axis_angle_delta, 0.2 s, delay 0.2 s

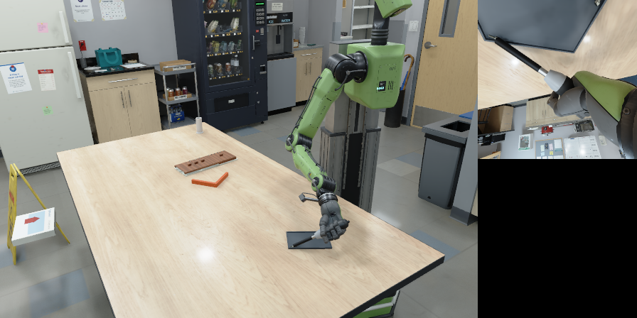R 544 -414 100, 85 -51 13, 36 40 -84, 0, tips 35 64 103, 20 38 67, 6 37 66, -10 35 60. Base. Camera 1408 -862 778, -90 18 -40, 21 98 -4

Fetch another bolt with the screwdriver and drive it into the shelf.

position: -0.1 -0.3 0.0; rotation: -0.58 -0.78 0.25 0.1; thumb: 0.0 0.1 -0.1; index: 0.0 0.7 -0.8; middle: 0.0 1.1 -0.6; ring: -0.1 0.8 -0.7
base: 0.0 0.0 0.0
